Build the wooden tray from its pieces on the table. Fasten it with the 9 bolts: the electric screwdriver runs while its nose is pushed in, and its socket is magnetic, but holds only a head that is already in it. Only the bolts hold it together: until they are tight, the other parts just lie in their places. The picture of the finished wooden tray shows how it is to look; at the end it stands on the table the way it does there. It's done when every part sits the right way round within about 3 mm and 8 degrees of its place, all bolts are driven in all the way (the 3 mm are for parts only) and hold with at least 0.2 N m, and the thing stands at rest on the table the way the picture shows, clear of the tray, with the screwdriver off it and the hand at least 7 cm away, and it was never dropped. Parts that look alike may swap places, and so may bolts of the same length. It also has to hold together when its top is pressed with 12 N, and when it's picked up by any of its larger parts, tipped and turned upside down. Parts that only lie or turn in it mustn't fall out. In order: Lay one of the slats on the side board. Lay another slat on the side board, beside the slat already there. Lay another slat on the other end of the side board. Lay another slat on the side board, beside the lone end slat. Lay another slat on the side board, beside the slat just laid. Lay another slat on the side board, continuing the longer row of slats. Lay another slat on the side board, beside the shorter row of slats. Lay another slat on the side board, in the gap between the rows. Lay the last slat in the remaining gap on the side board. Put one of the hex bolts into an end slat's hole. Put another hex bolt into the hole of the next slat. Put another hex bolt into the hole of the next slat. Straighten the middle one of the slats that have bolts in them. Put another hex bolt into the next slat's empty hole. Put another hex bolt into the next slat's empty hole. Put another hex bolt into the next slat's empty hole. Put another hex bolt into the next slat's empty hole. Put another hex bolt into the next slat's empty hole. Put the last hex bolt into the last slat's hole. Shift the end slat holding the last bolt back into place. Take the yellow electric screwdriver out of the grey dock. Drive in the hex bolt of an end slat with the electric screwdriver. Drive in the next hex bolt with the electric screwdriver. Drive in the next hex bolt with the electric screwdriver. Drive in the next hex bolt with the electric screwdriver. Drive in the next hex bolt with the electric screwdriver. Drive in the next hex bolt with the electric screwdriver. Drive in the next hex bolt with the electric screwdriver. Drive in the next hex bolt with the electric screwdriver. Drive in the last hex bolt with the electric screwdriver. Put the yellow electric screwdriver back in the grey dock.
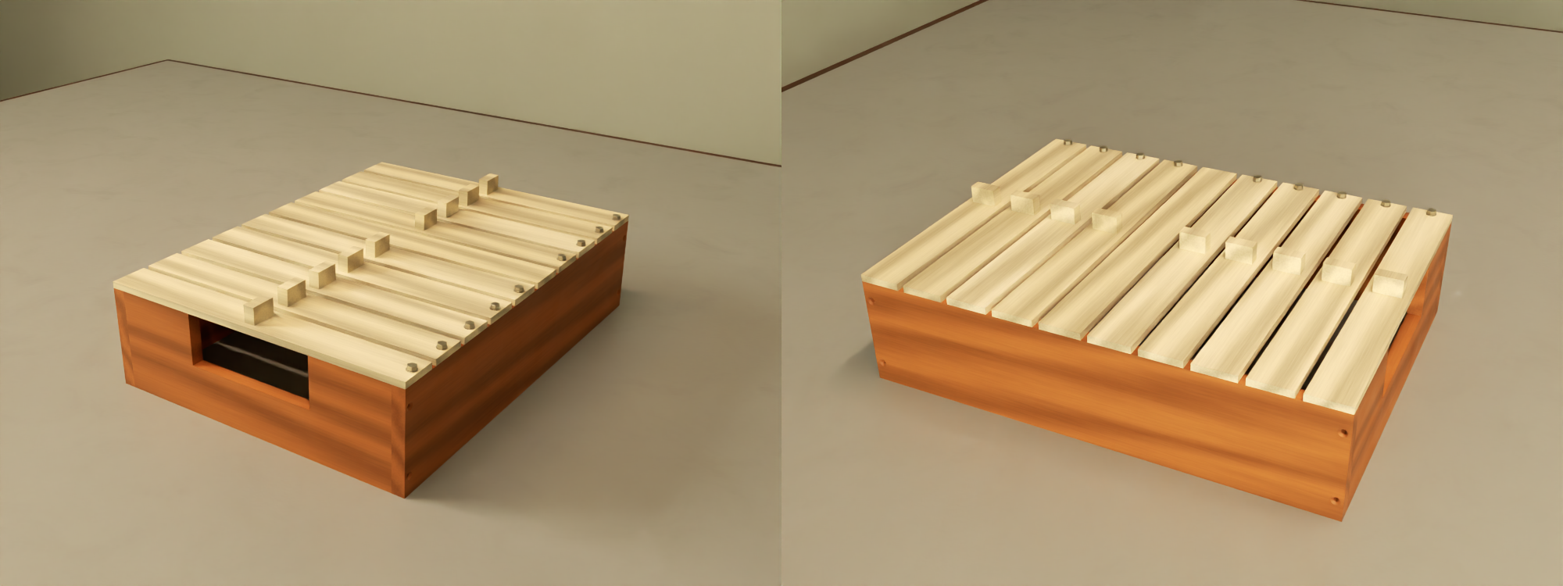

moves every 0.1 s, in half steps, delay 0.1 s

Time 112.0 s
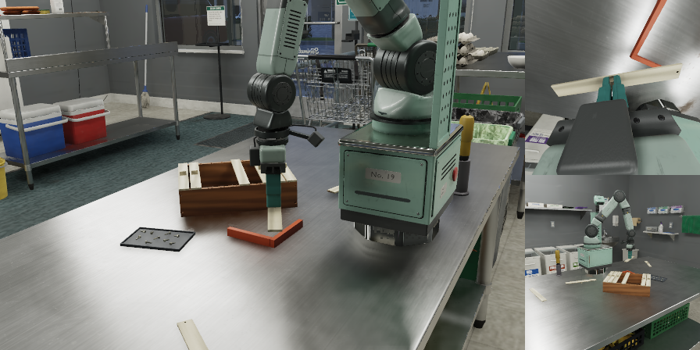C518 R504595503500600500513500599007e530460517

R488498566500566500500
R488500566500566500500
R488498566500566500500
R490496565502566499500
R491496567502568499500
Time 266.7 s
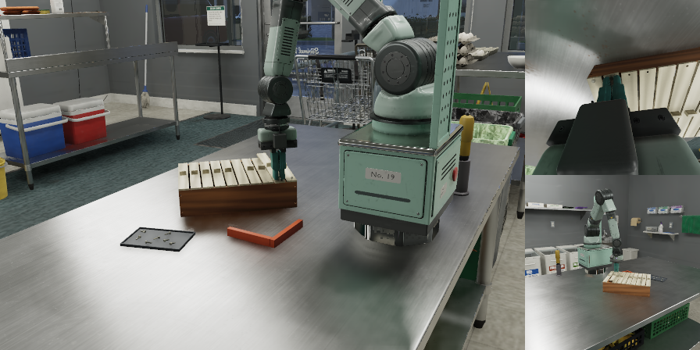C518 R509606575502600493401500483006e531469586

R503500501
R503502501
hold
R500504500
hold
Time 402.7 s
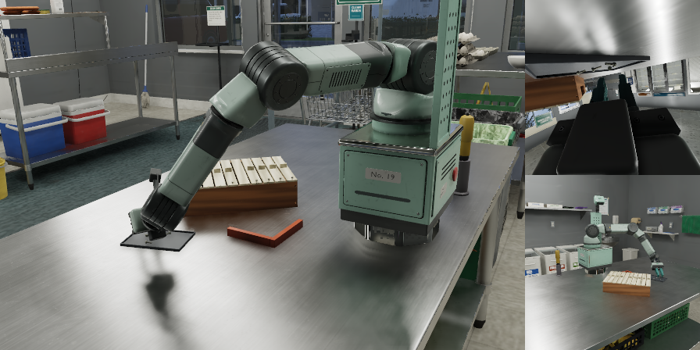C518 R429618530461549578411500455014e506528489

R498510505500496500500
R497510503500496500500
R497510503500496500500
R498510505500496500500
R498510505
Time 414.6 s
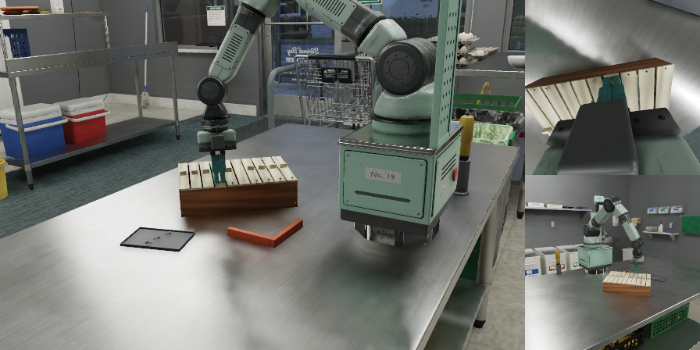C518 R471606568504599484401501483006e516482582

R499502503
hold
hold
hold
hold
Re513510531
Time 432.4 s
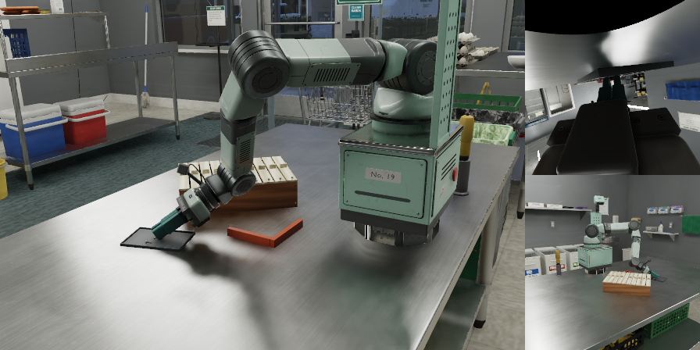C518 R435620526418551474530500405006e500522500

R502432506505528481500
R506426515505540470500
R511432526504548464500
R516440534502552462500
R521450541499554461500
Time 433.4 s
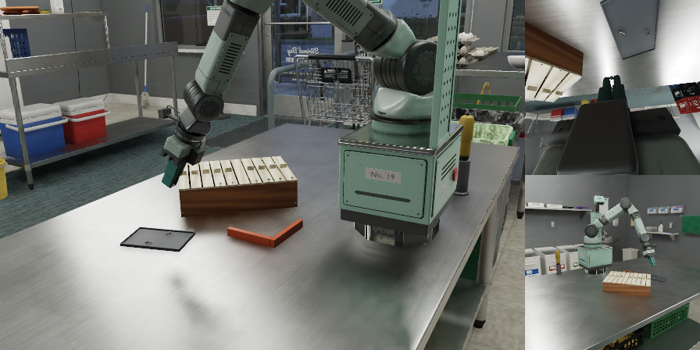C518 R444595544464591523447500415006e512476520

R535492553474554470500
R537496552471554473500
R538498556470554475500
R541498557468554476500
R545502555466550481500
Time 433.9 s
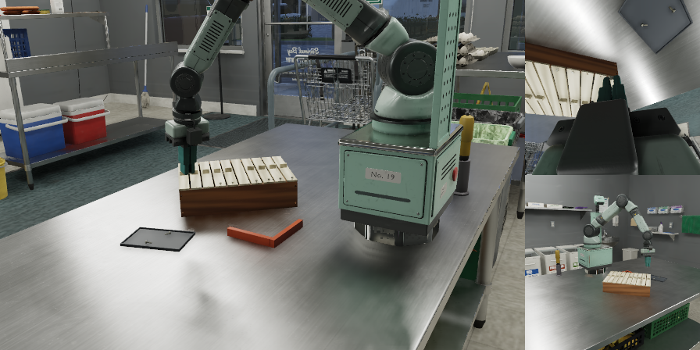C518 R455594558496600507413500451006e510474545

R543510551468548485500
R538524545472542490500e502516577
R527536530478532494500
R517544515486520497500
R507540506493510499500
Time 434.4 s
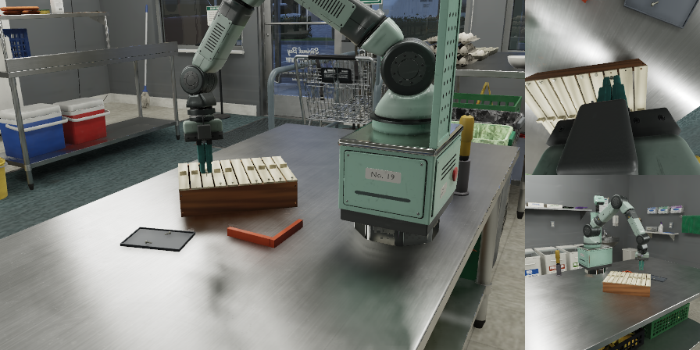C518 R463601567503599485402500482006e510478564

R501522502
R500506500
R500500500
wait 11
R499502503
R499506503
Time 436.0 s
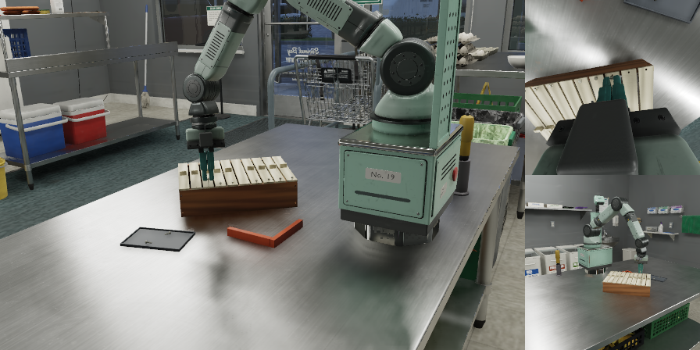C518 R463604567503599484401500483006e509480565

R499506503
hold
R500502500
R500504500
R502504499
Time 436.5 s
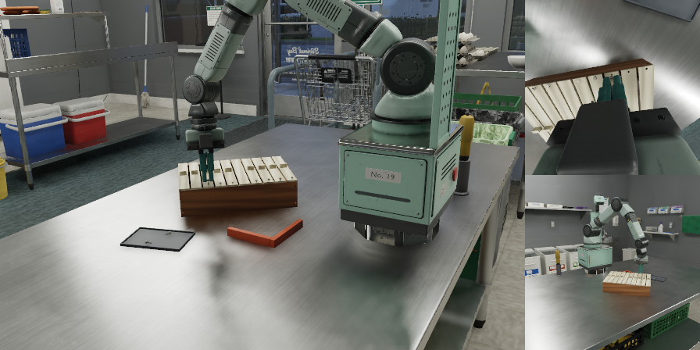C518 R463604568503599484401500483006e509481565

R503502501
R502502499
R499502498
R497502497
R497502499
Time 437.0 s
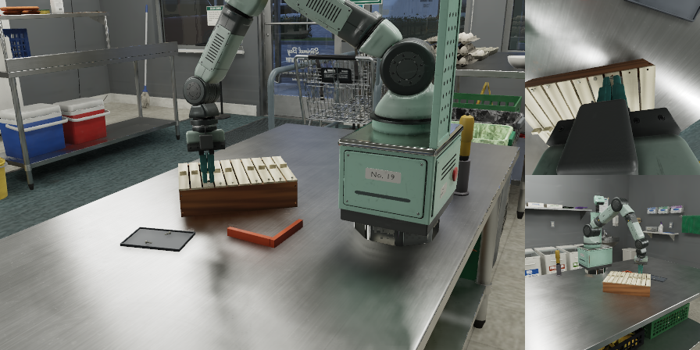C518 R463605568503599484401500483006e508481565

R500504500
R502504499
hold
R504502498
hold
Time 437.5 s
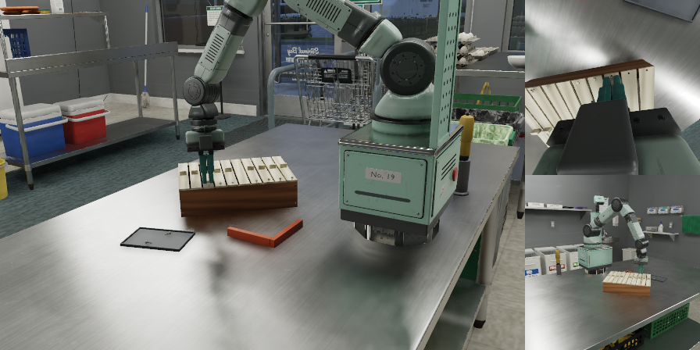C518 R463605567503599484401500483006e508481565

R501502497
R497502499
hold
hold
R502502499
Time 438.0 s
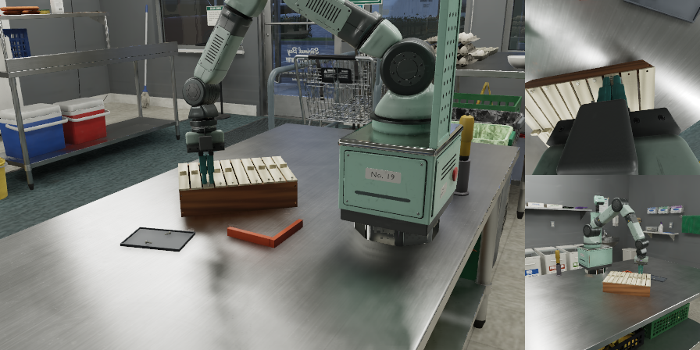C518 R463606567503599484401500483006e508482565

hold
R500502500
R500502500
R501502502
hold
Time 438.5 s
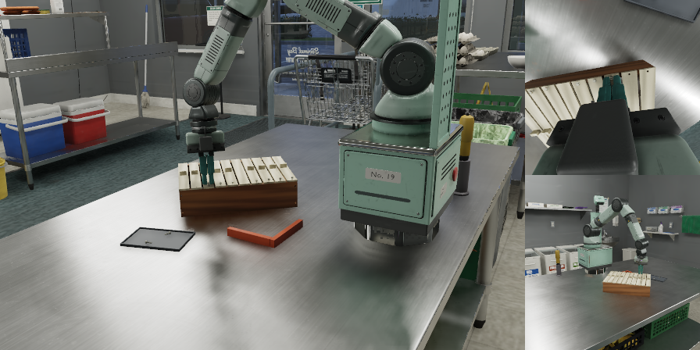C518 R463606567503599484401500483006e508482565

hold
hold
hold
Re525512581
hold
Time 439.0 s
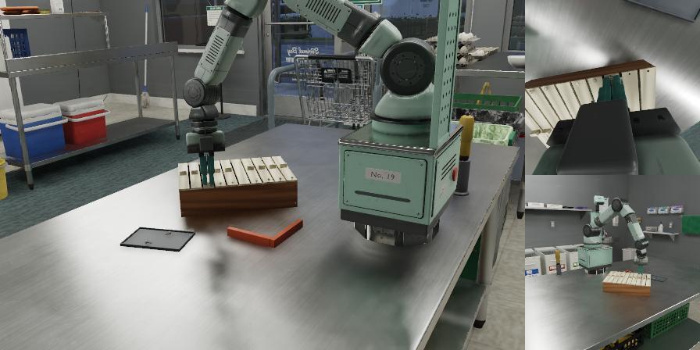C518 R463606567503599484401500483006e508482566

hold
hold
hold
hold
hold
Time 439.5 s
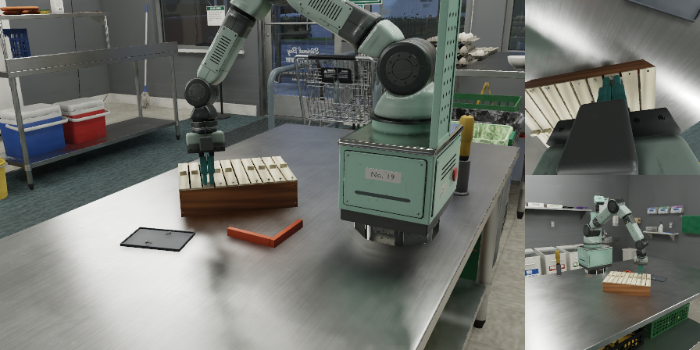C518 R463606567503599484401500483006e511483576

hold
hold
hold
hold
hold
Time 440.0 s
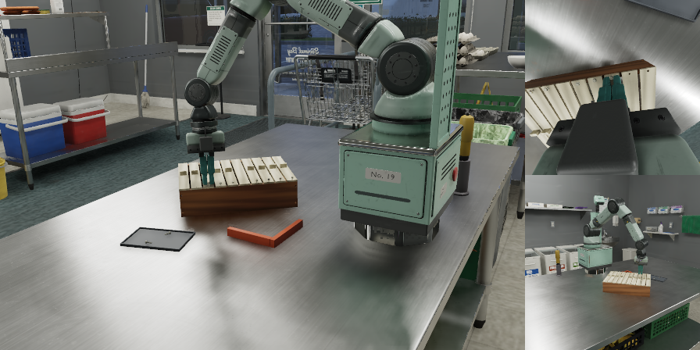C518 R463606567503599484401500483006e511483576

hold
hold
hold
hold
hold
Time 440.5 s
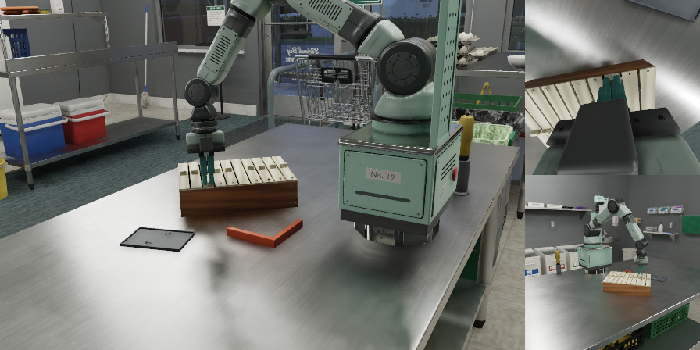C518 R463606567503599484401500483006e511483576

hold
hold
hold
hold
hold
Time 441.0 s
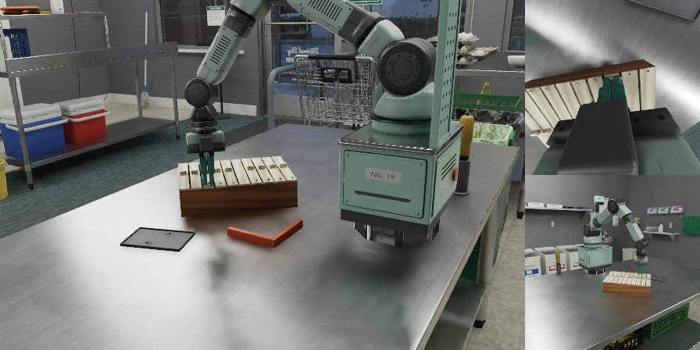C518 R463606567503599484401500483006e511483576

hold
hold
hold
hold
hold
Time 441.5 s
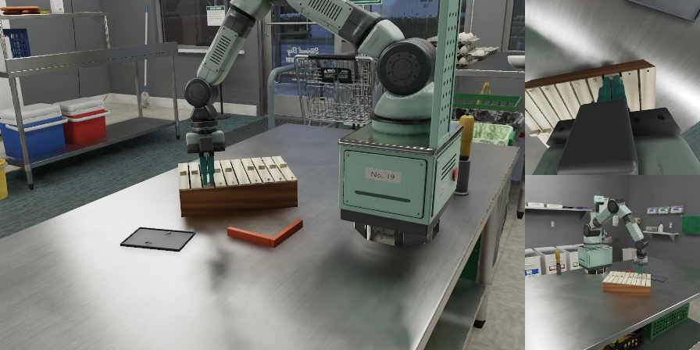C518 R463606567503599484401500483006e511483576

hold
hold
hold
hold
hold
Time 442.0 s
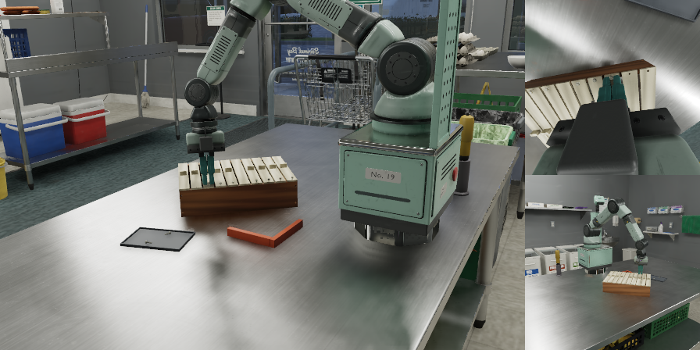C518 R463606567503599484401500483006e511483576

hold
hold
R500500500500500500514
R500500500500500500507
hold
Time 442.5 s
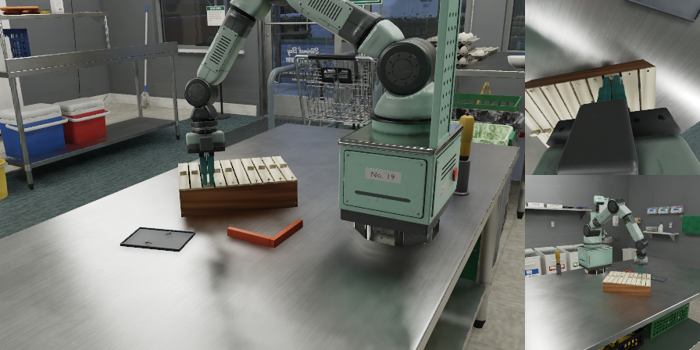C518 R463606567503599484401500483014e511483576

hold
R500490500502498499511
R499470498504494500500
R495452493512484504500
R487442484522470506500
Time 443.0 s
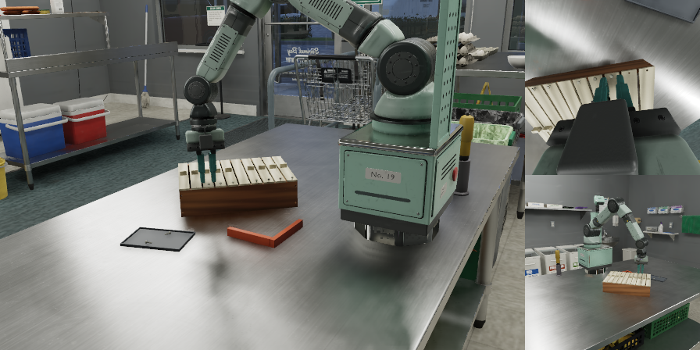C518 R463602567503599486402500480024e513479572

R477450471528458510500
R470474458531452513500
R465492452533448517500
R467500451533450521500
R467500451532448526500
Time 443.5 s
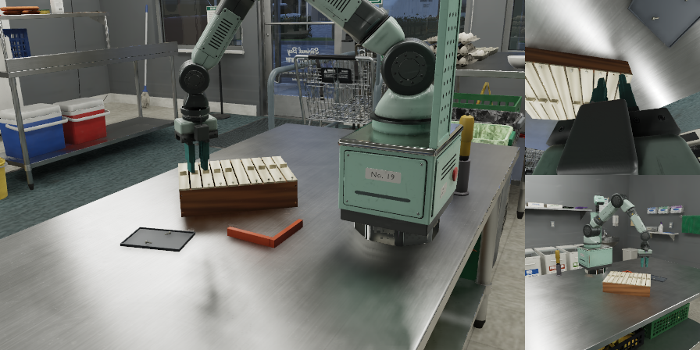C518 R456594558492599512418500443024e512472549

R468500455529448527500
R471500456525450529500
R478502457520456526500
R482506456515458526500
R481510458514456529500e525578316
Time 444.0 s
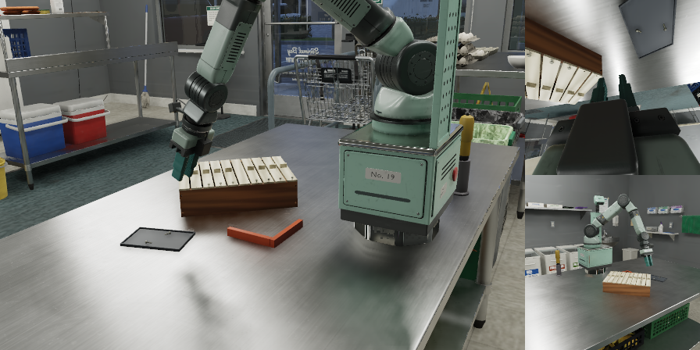C518 R449595546461589523450501413024e514476513

R477514455512450534500
R476522458510448539500
R479534459509448542500
R485546469506448541500
R489556479501450539500
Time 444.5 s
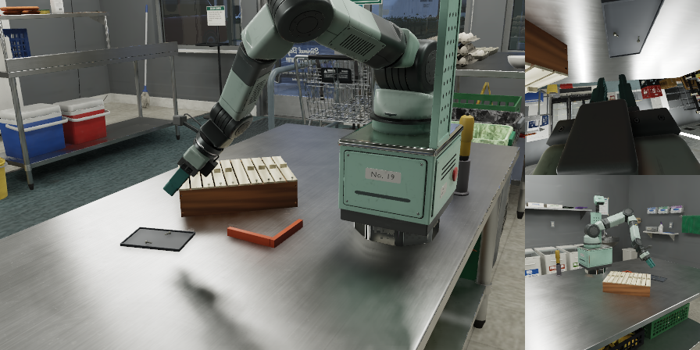C518 R444600536431572508488500401024e518501483

R493562488497456534500
R495560493496466528500
R499556498497478519500
R501548502498488510500
R502530504
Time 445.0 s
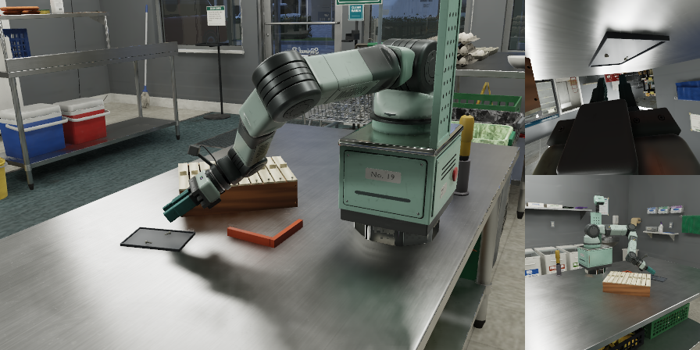C518 R442615532417551479524501403024e511536483

hold
hold
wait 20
R500500500500500500487
R500504500
R498510501
